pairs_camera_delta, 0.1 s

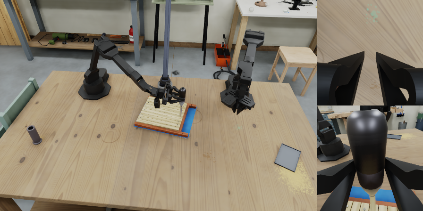R 127 -43 1296, 96 26 6, -13 66 -74, 36. L 399 36 1244, 0 76 65, 62 51 -60, 17. Camera 1005, 0 -75 -66

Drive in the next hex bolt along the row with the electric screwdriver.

R: position x=+0 y=+0 z=+0 grip=-4 | L: position x=+0 y=+0 z=+0 rotation rx=+0.1 ry=+0.1 rz=+0.0 grip=-1
